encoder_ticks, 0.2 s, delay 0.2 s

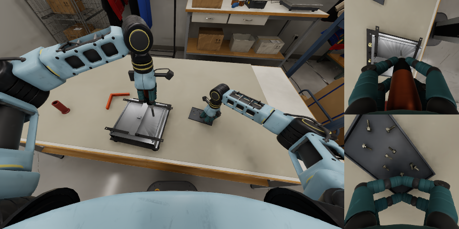R joints 56 40 -73 82 66 -83 103, 503 -224 8, -4 -2 -100, 46 -89 0, 0, tips 19 -5 108, 19 5 108, -19 5 109, -19 -5 109. L joints 95 32 -81 102 98 -102 72, 434 89 268, -4 2 -100, -100 0 4, 12, tips 18 15 130, 19 -14 130, -19 -5 130, -19 4 129. Torso joints 678. Base. Head 0 55. Camera 127 -1 607, 57 0 -82, 0 -100 0
2687,2505,1222,2985,2799,1098,3217,0,19,-5,108,19,5,108,-19,5,109,-19,-5,109,3129,2413,1125,3213,3167,888,2862,12,18,15,130,19,-14,130,-19,-5,130,-19,4,129,678,0,0,2048,2048,2675

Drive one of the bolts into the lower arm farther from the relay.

2698,2514,1232,3008,2808,1074,3225,0,19,0,104,19,-4,100,-19,-5,101,-19,5,101,3129,2413,1125,3213,3168,887,2863,0,16,-12,115,30,27,97,-19,34,95,-19,-33,96,678,0,0,2048,2047,2675
